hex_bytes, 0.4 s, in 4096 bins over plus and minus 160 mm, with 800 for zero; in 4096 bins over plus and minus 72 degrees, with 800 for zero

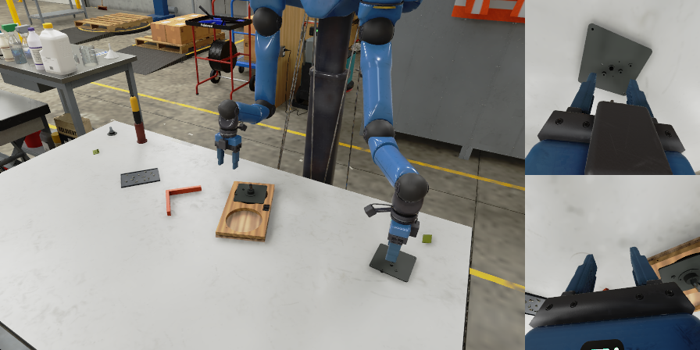R -134 734 1191, -5 99 -9, 89 0 -45, 56. L 381 736 722, 0 100 1, -39 1 -92, 53. Base. Camera 791, 0 55 83, 100 -1 0

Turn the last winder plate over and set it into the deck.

8008008008008008006647EF7F18DD802803753700800800800
